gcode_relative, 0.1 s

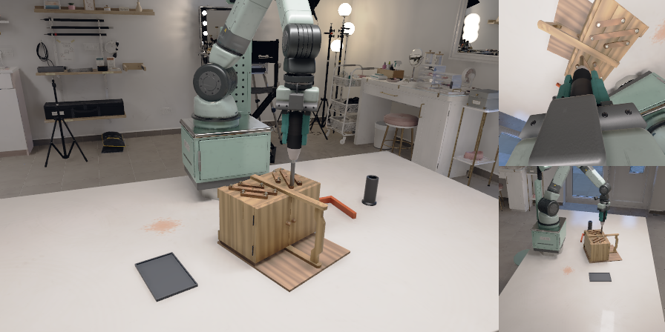R 390 51 292, 0 0 -100, -54 -84 0, 35. Camera 1160 -374 549, -87 35 -35, 37 93 2

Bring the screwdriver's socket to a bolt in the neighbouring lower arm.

G91 G1 X0.0 Y0.0 Z1.3 A0.0 B0.0 C0.0 S0.2
